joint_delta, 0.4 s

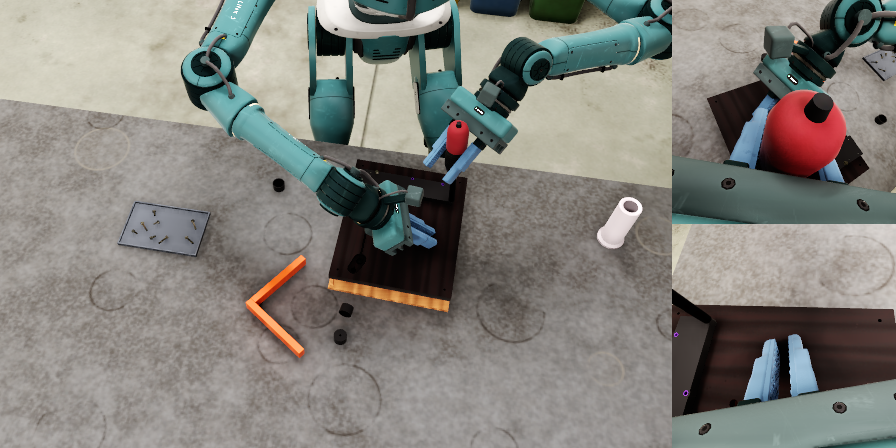R joints 80 30 -89 74 -60 53 -59, 554 -17 826, 4 72 -69, 100 -3 2, 11. L joints 84 38 -78 112 -110 50 22, 505 -2 955, 46 -64 -61, -82 -57 -2, 34. Torso joints 276. Base. Camera 1154 -239 1830, -54 6 -84, 10 100 0

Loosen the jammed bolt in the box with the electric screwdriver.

R487488482484486502496501 L508485495485504511491477 T499 B500500500
